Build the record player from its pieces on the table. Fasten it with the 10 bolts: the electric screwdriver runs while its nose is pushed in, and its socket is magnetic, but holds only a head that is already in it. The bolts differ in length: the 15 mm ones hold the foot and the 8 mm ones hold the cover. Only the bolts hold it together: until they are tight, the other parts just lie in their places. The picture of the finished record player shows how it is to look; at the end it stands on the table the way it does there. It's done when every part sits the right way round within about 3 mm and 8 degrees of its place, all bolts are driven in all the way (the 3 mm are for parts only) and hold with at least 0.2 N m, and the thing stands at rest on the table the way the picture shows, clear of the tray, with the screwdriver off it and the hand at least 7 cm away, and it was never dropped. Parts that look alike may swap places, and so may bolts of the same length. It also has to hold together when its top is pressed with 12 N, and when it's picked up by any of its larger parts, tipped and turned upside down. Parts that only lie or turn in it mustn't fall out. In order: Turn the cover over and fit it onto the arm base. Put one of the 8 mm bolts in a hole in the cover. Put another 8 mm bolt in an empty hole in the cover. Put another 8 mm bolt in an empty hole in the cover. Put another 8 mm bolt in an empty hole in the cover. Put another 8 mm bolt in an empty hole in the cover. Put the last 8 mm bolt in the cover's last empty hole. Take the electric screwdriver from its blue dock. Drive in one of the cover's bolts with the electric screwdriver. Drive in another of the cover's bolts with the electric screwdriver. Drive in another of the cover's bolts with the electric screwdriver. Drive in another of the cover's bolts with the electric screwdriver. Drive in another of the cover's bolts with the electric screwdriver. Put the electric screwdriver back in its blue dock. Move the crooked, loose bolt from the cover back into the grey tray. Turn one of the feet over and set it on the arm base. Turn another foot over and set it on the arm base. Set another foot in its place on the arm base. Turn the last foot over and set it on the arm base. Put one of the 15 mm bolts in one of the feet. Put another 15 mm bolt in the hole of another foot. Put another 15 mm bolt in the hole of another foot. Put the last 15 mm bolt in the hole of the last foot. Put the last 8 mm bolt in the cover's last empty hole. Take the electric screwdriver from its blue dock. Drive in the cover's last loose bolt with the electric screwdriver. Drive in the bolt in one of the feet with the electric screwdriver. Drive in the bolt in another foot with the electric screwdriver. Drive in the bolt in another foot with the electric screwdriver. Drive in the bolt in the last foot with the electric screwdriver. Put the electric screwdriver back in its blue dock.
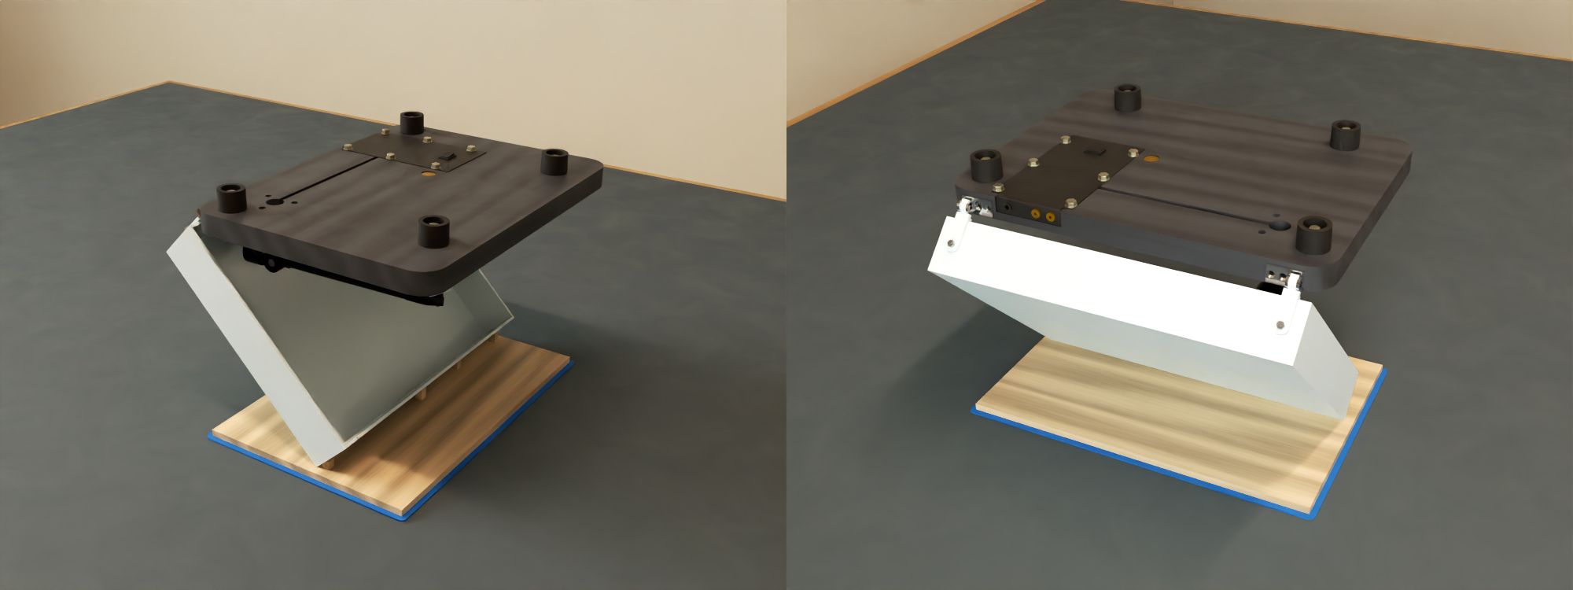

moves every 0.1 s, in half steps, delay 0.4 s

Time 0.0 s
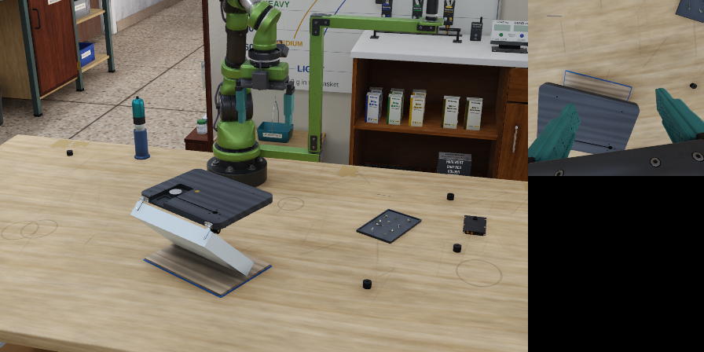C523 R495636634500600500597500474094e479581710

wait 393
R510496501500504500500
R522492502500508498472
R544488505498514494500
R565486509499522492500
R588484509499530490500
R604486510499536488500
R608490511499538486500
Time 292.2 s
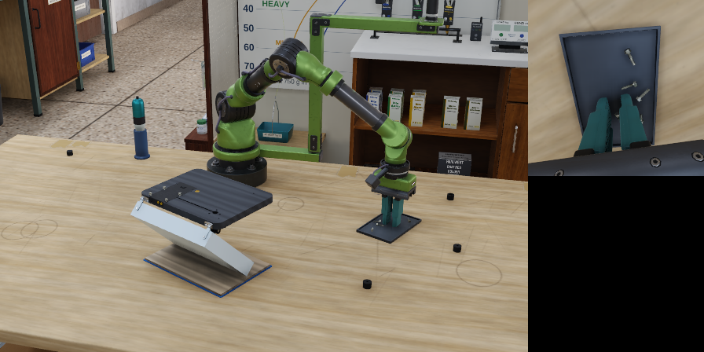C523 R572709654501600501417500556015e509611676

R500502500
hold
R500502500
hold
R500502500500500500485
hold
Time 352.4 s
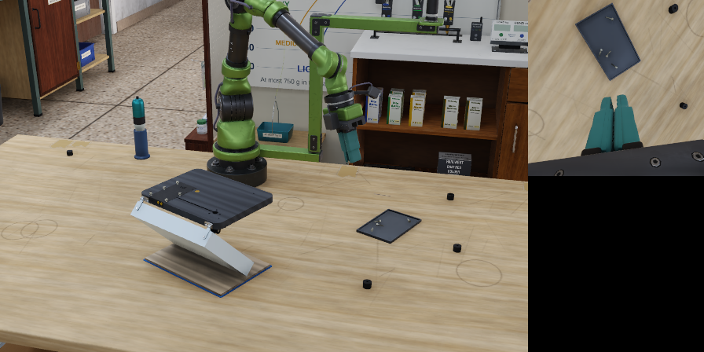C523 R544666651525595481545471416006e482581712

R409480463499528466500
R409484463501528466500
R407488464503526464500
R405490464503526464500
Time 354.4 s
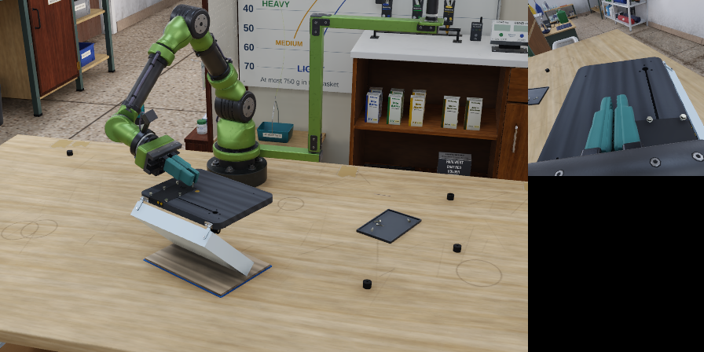C523 R456662616577533446442500418006e450592693

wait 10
R500504498
R498508496
R496510496
R498508498
R500504500
R500504500500500500500
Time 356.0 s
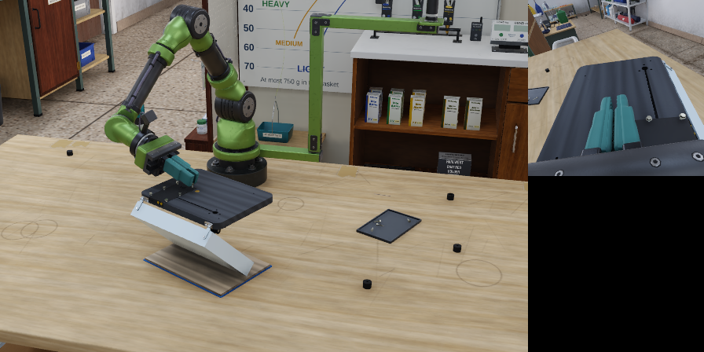C523 R456662616577534446442500418006e450593692

hold
hold
hold
hold
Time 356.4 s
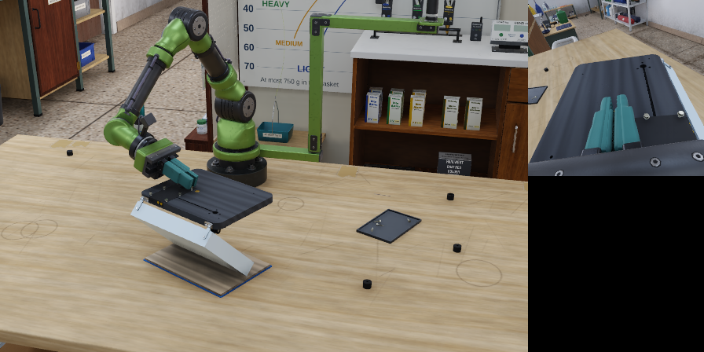C523 R456663615577533446442500418006e449593691

R500502502
R498498502
R500496504
R506496504
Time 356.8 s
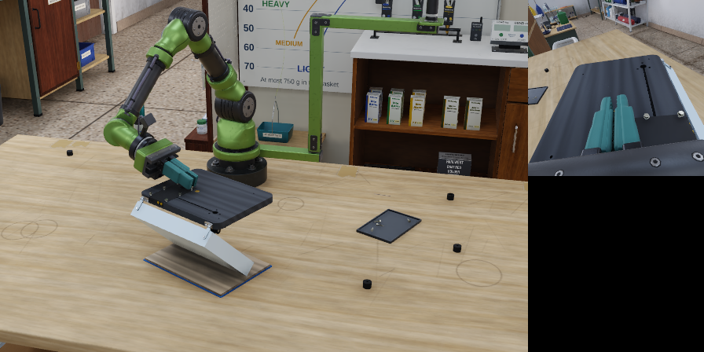C523 R456663615577533446442500418006e449594691

R506502504
R504508502
hold
R500504500
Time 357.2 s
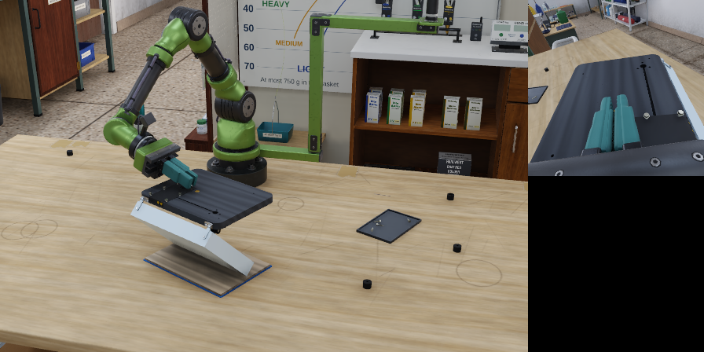C523 R456663615577533446442500418006e450593692

hold
hold
hold
hold
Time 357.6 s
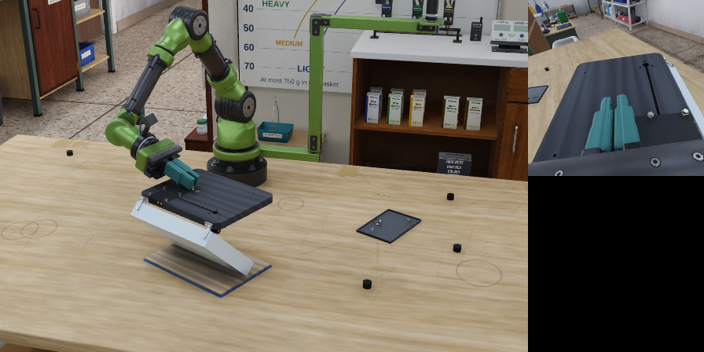C523 R457664616577533446442500418006e450593692

hold
R500502498
R500504498
R502504498
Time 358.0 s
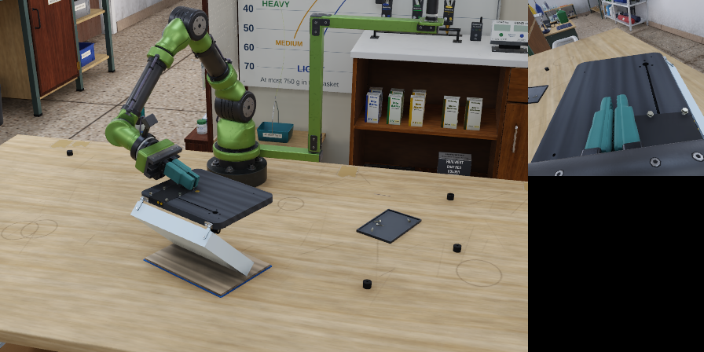C523 R456664616577533446442500418006e450593692

hold
hold
hold
hold
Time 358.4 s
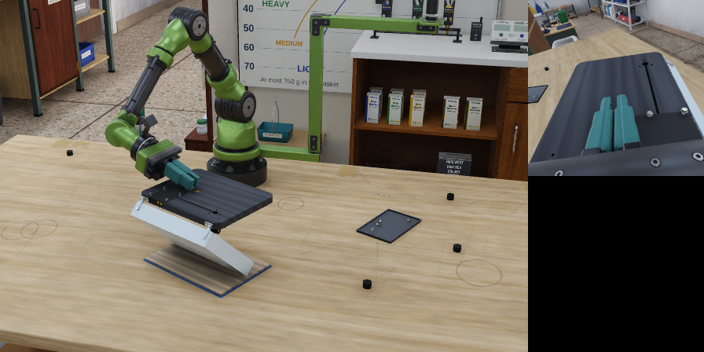C523 R456664616577533446442500418006e449593691

hold
hold
hold
R502500500500500500514
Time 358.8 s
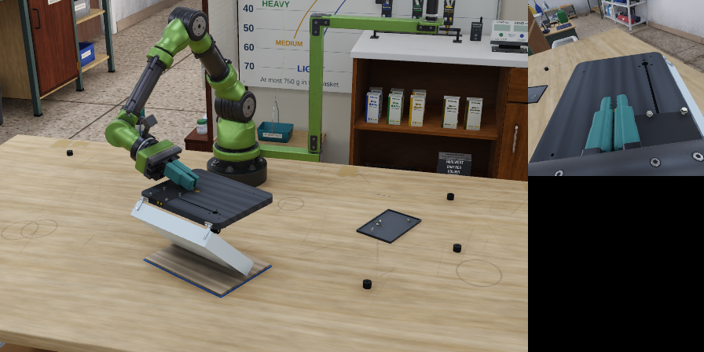C523 R456664616577533446442500418006e449593691

R502500500500500500508
hold
hold
hold
hold
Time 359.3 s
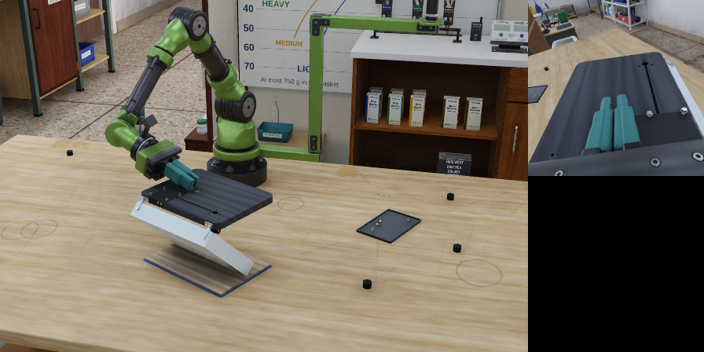C523 R456664616577533446442500418006e449593692

R500498500
R496490502
R492482503
R490480505
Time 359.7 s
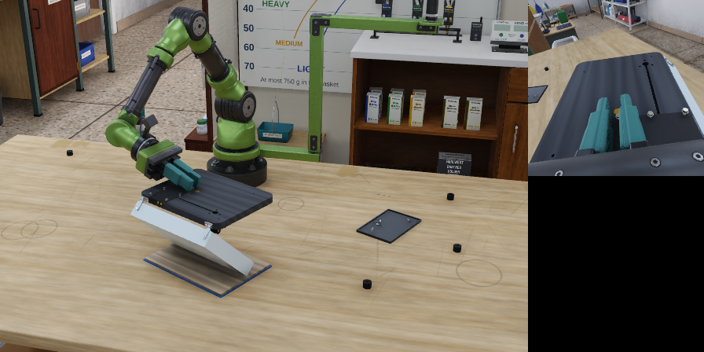C523 R457665616577533446442500418014e450593692

R489482507
hold
hold
hold
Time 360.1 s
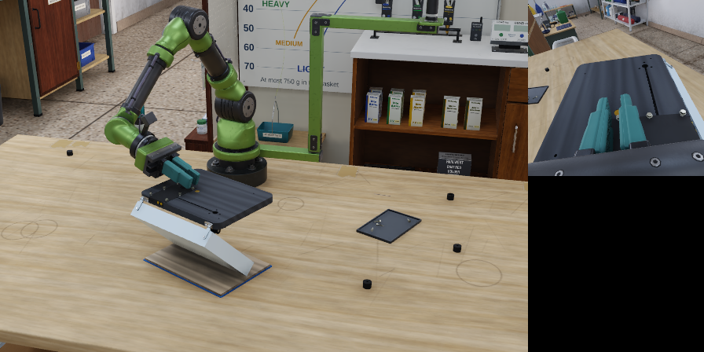C523 R456662616577533446442500418014e450593692

hold
hold
hold
hold
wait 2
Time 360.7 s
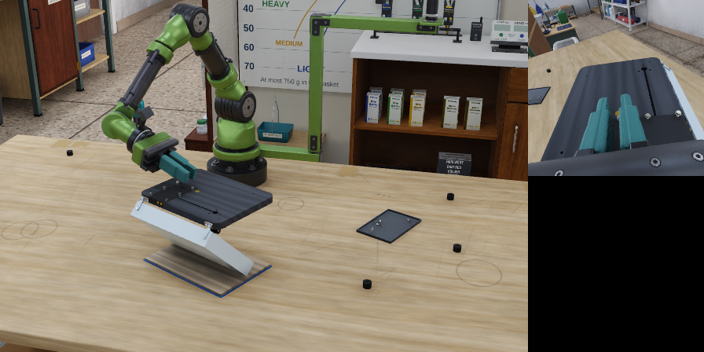C523 R455660617577533446442500418014e450592694

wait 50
R498492504
R495482510500500502540
R490472523504500506540
R485462539507498509540
R479458561509498513540
R476458580511500519500
R468466594512500523500
R466474600514498523500
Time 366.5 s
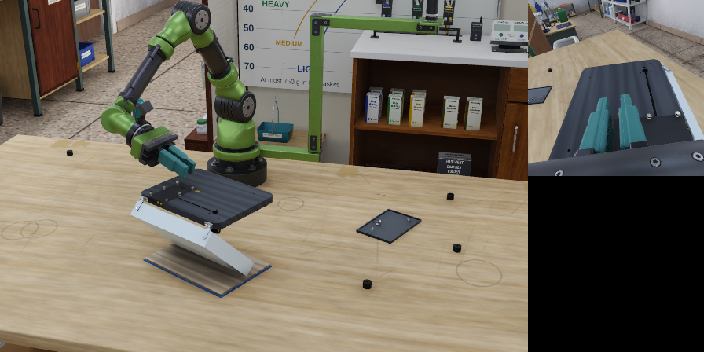C523 R453657620576535446442499418019e452590697

R464484603514498523500
R464490603514498521500
R462494605516498521500
R459498607516498523500
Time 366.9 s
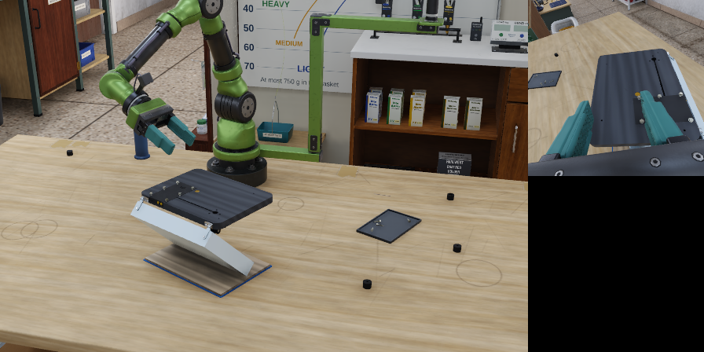C523 R448648636571549449443498418059e459583710

R461500609514496523500
R463500609514496521500
R461502609514498521500
R461504609514498521500
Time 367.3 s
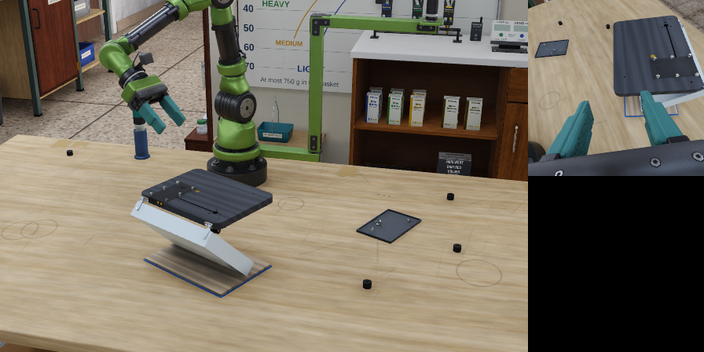C523 R440645658561565456443497418059e466580722

R461504609514496521500
R459506611514496521500
R457508611516498521500
R455508609516498521500
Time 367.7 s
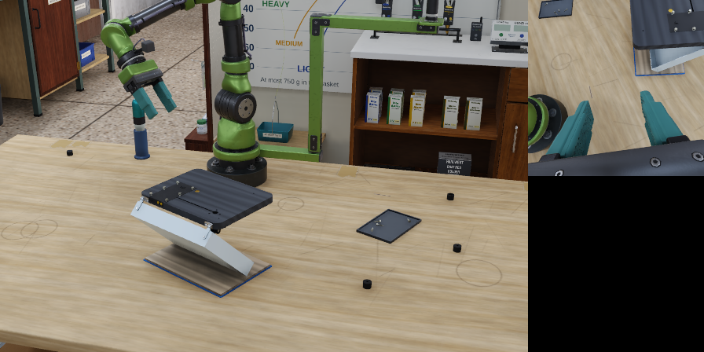C523 R432645682550579463445496417059e473579730

R457510607514498521500
R461512607514498521500
R463514609516496521500
R461514609516496521500
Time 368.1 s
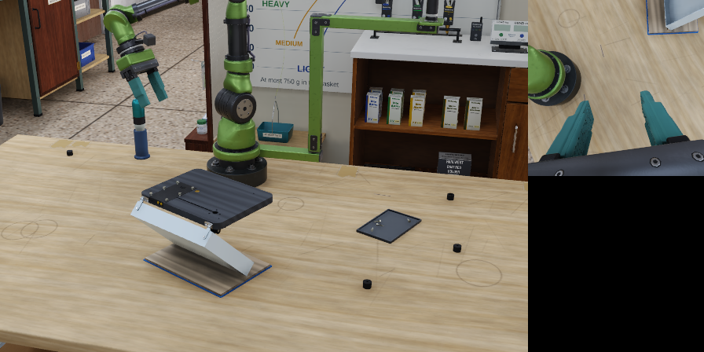C523 R423646705537589473447496416059e477579734

R459514609516498521500
R457516609516498521500
R459518607514498523500
R464522603514498523500
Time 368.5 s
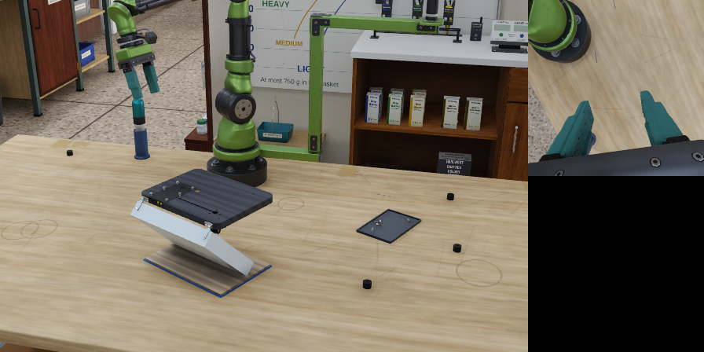C523 R415649728523596483448497414059e478579736

R464526593515498519500
R465526582513498515500
R473524560509498513500
R483520539505498508500
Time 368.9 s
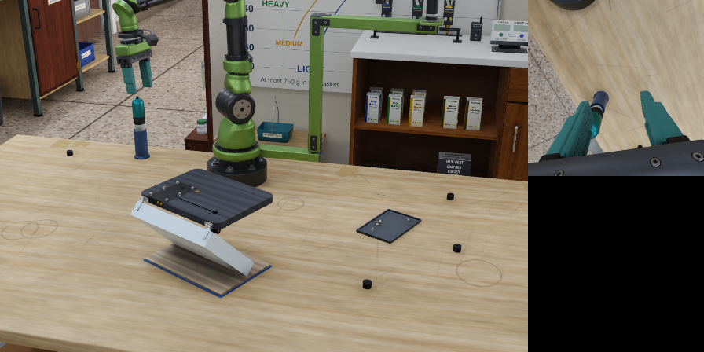C523 R406652752508599493450498414059e475579734

R490514521504500504500
hold
hold
hold
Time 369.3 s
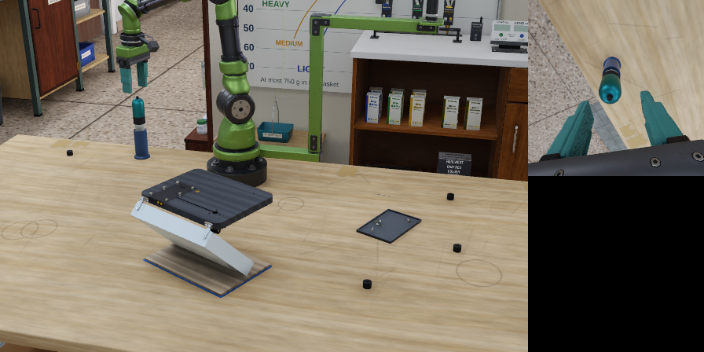C523 R400657769496600502451500413059e468579732

hold
hold
hold
hold
hold
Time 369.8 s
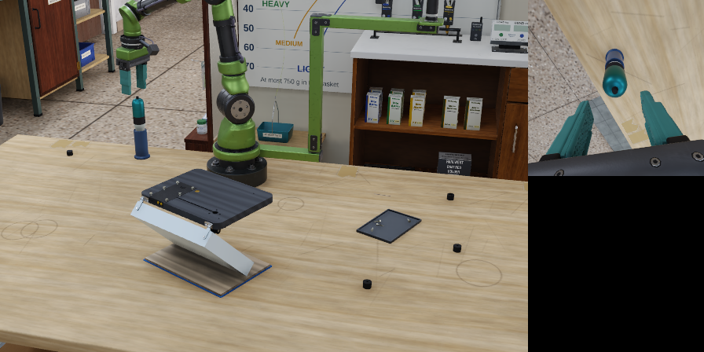C523 R399659772494600503451500413059e466579732

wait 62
R500504500
R502512498
R506528496
R509546493
R509560493
R506570494e463506483
R504568498
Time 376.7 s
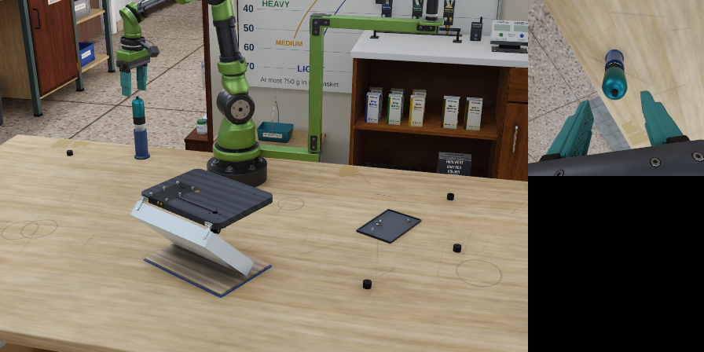C523 R399661772494600503451500413059e466579731

R502556500
R500540502
R500524500
R500510500
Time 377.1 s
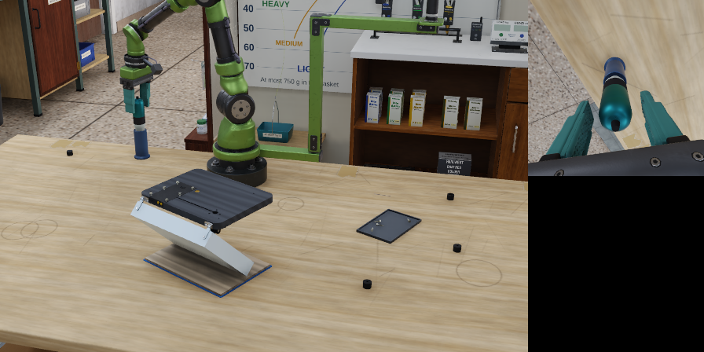C523 R401675770495600503451500413059e461580730

Re493502493
hold
hold
R500500500500500500460
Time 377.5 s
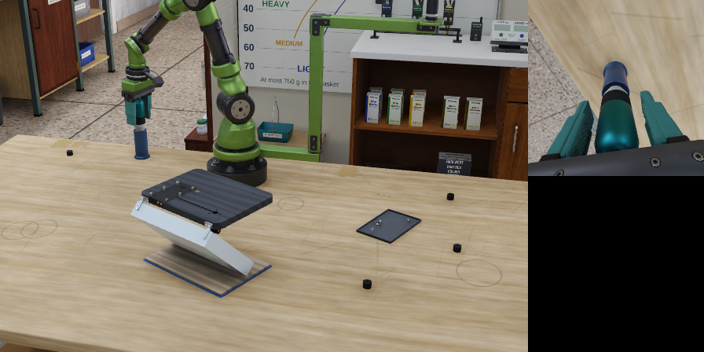C523 R401682770494600503451500413059e454582727

R500500500500500500460
R500500500500500500460
hold
R500500500500500500460
R500500500500500500490
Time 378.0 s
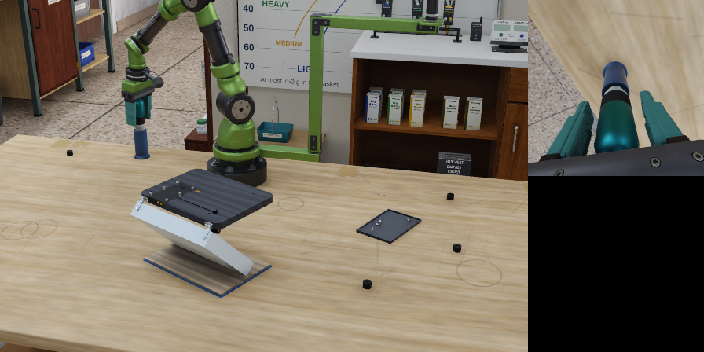C523 R401682770494600503451500413059e453582726

R500500500500500500490
R500500500500500500490
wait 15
R500498500
R500492500
R500480500
R500462500
R500442500
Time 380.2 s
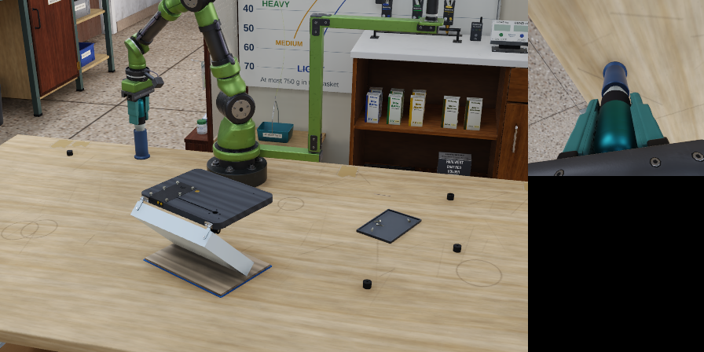C523 R401682770494600503451500413036e453582726

R500424498
R500410496
R501402492500498500500
R503400484500496500500
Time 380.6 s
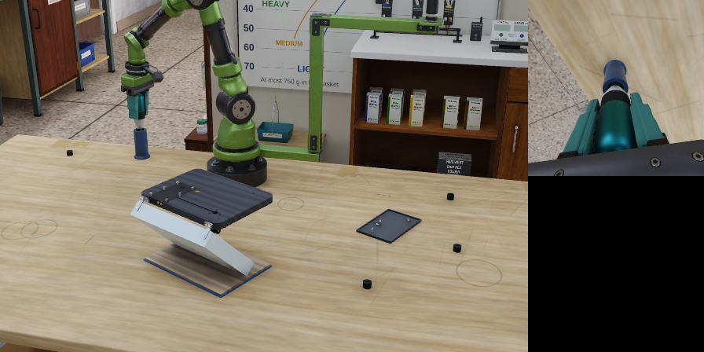C523 R401677770494600503451500413036e457581727

R504402472500490500500
R507410456500484498500
R513422439500478498500
R518432423498474498500
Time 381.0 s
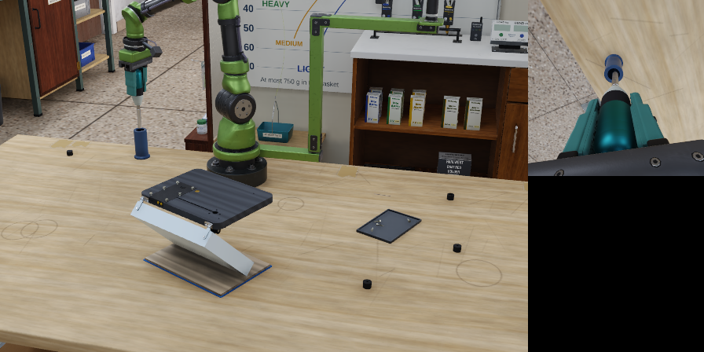C523 R401657769494600503452500412036e470579733

R523442414498470498500
R524450406500468498500
R524458402500468498500
R524464400498468498500
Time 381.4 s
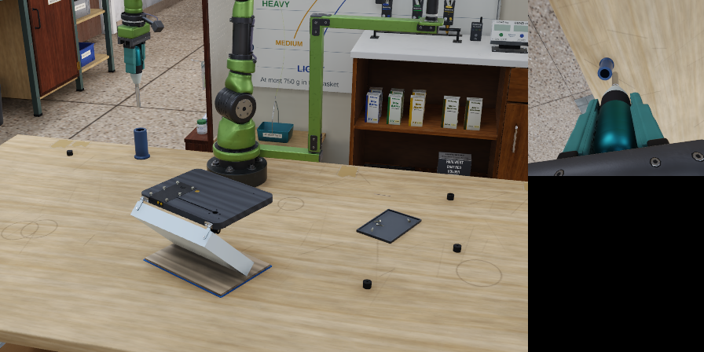C523 R404639758494600503463501407036e482580740

R524468398498466498500
R524474396500466498500
R527480394500468500500
R527484394498468500500
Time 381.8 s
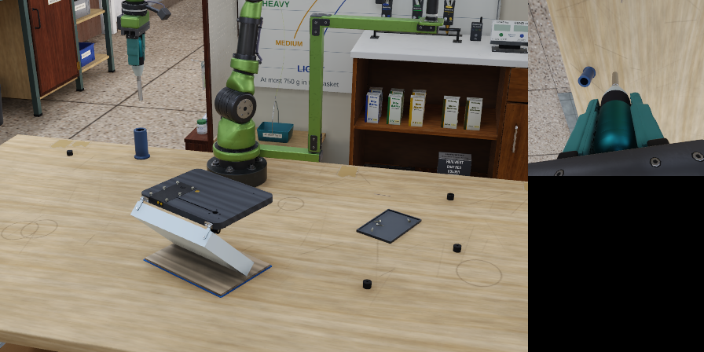C523 R409629739495600502485501401036e488582745

R522484395498468498500
R522488395498468498500
R522492395498468500500
R524494396498470500500
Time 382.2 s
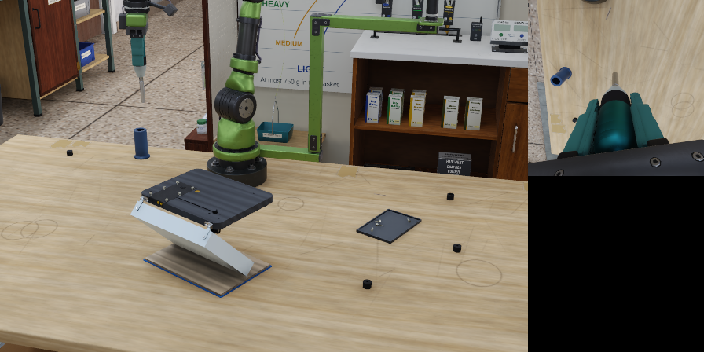C523 R414624716495600501510501400036e487582745

R526494396500470500500
R527496394500468500500
R524498396498468500500
R524500396498470500500
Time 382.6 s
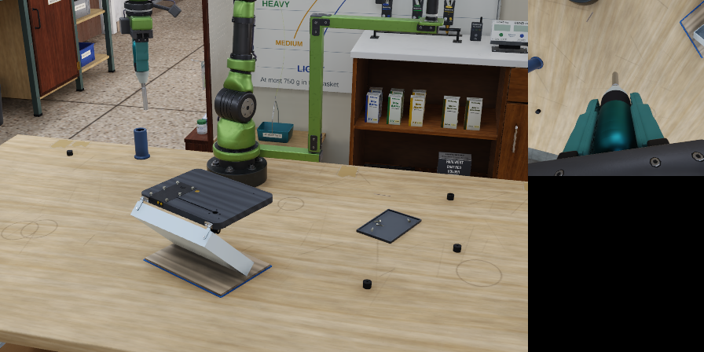C523 R419622694496600499533500406036e482580741

R524500396498470500500
R527502394498468500500
R525504394498468502500
R522508395498468502500
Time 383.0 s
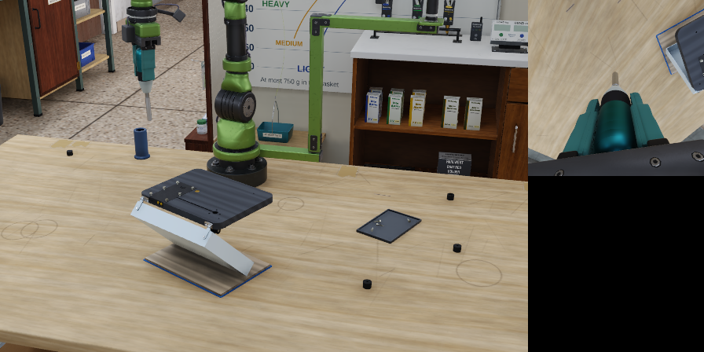C523 R425621671497600498554500416036e476579732

R524510398498470500500
R524512400498470500500
R522512399498468502500
R522514399498468502500
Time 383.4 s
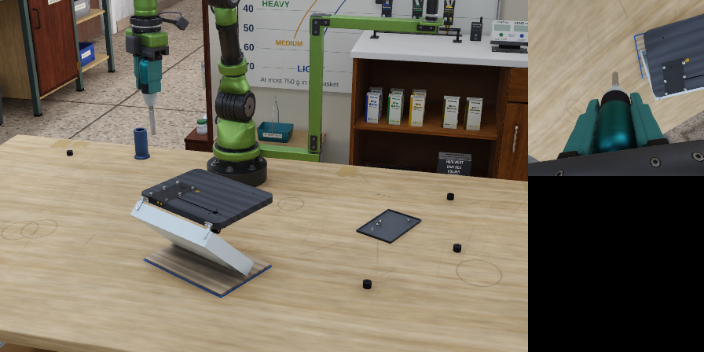C523 R430622648497600497572500431036e469580719

R524516398498468502500
R522522401498468502500
R521528409498472500500
R516532425498478500500
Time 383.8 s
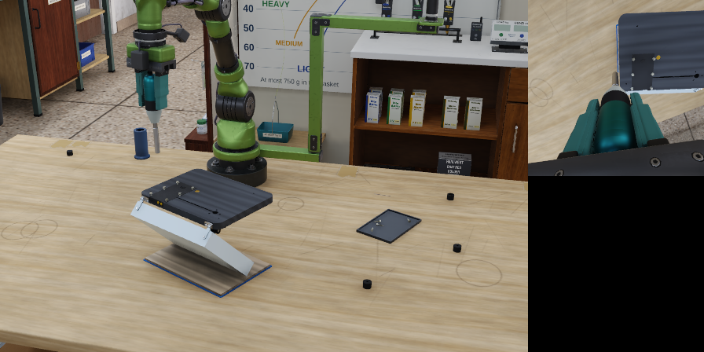C523 R436625626498600496586500450036e464585702

R508532444498484502500
R503528464498490502500
R499520482
R499512492
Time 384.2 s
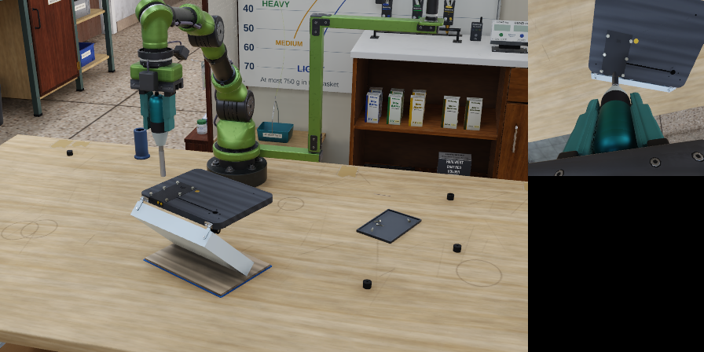C523 R441630606499600494595500470036e461596682

hold
hold
R500498502
hold
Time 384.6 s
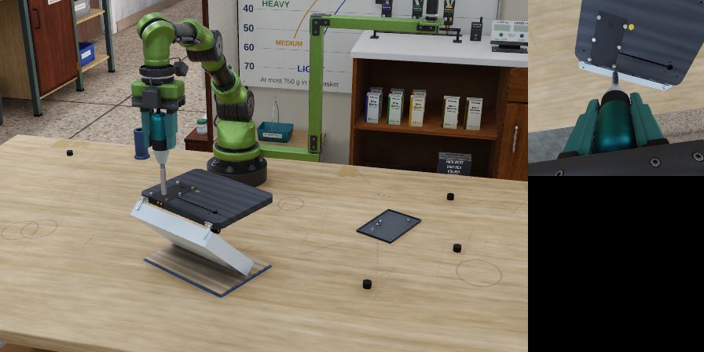C523 R442636599498600494597500475036e460603675

hold
hold
hold
hold
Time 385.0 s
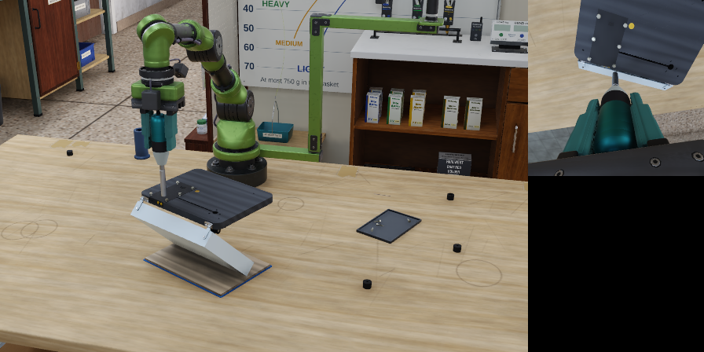C523 R442637599498600493597500475036e460603675

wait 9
R502500504
R503506512
R503510514
R503510510
R502506506
hold
hold
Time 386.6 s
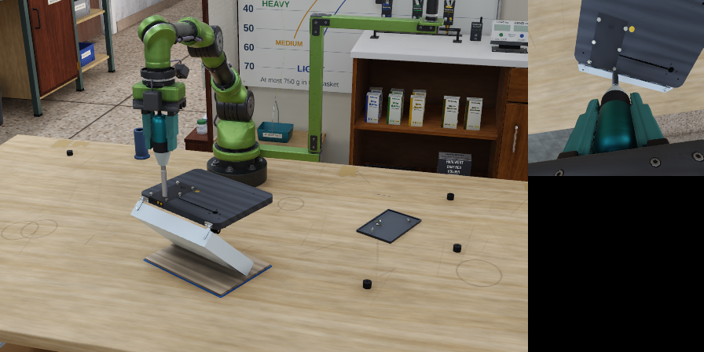C523 R442638600498600493597500475036e460601677

hold
hold
hold
hold
hold
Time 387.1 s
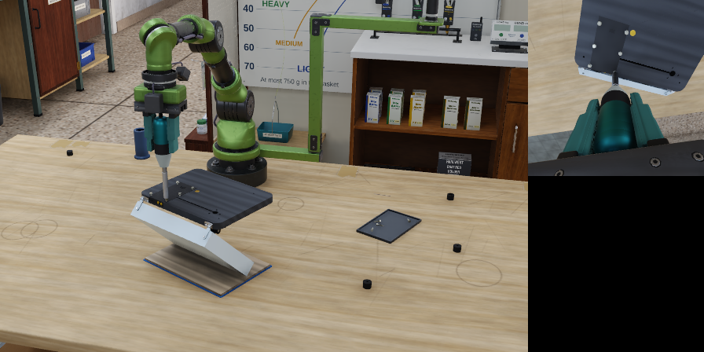C523 R443639601498600493597500475036e461598679

hold
R500498502
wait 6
R502502500
R500508500
R500508502
hold
R500502500
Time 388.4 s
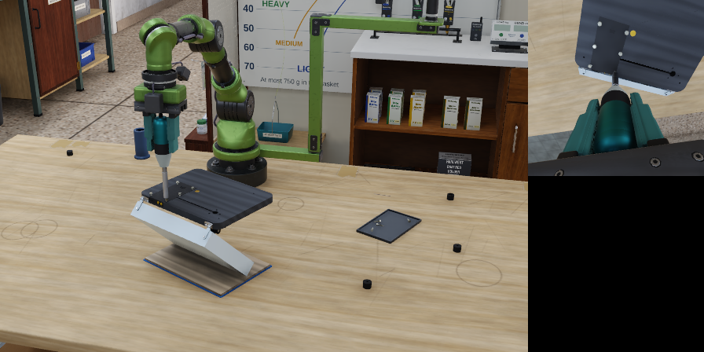C523 R442639602498600493597500475036e461598680

hold
hold
hold
R500504500
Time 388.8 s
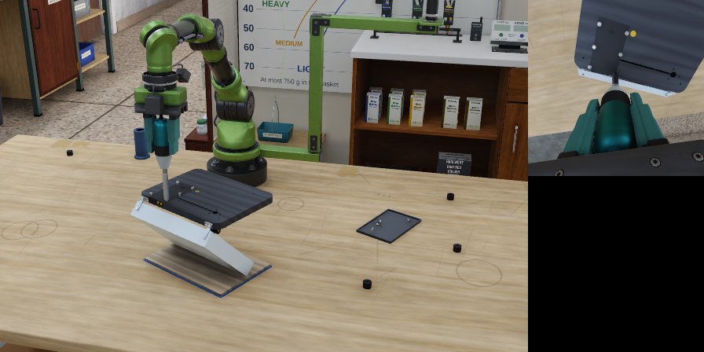C523 R443640602498600493597500475036e461598680

hold
R500504500
hold
R500506502
hold
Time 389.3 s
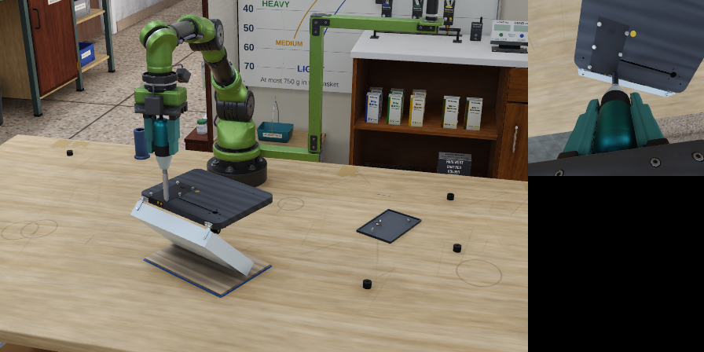C523 R443640602498600493597500475036e461598680

R500506500
hold
hold
hold
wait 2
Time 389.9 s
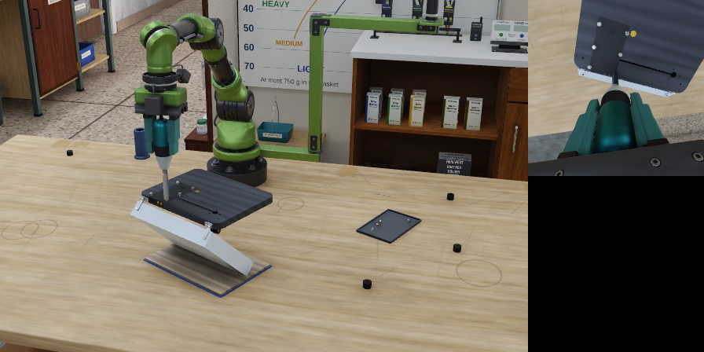C523 R443640602498600493597500475036e461597681

hold
hold
R500508500
R500510500
R500510500
R500510500
R500508500
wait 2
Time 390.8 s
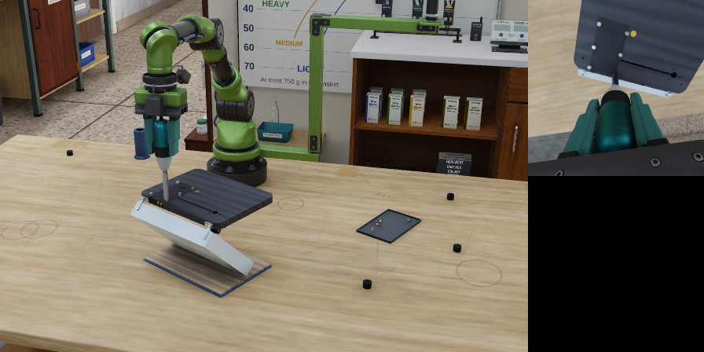C523 R443641602498600493597500475036e461597681

R500508498
hold
hold
hold
